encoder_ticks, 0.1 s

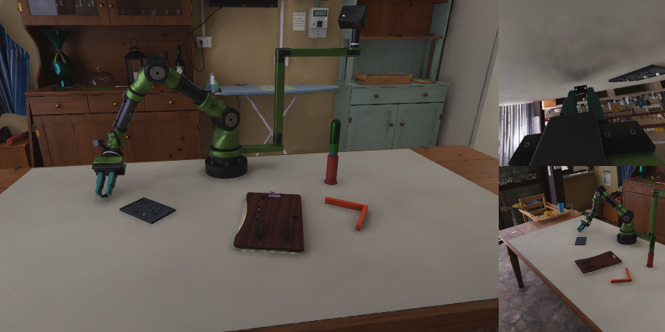R joints 63 47 -28 109 68 85 9, 205 -418 37, 81 -9 -57, 11 99 0, 23. Camera 1257 -93 507, -92 14 -36, 15 99 0
2770,2582,1735,3292,2827,3012,2145,23

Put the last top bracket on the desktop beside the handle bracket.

2775,2656,1700,3249,2782,3198,2020,20
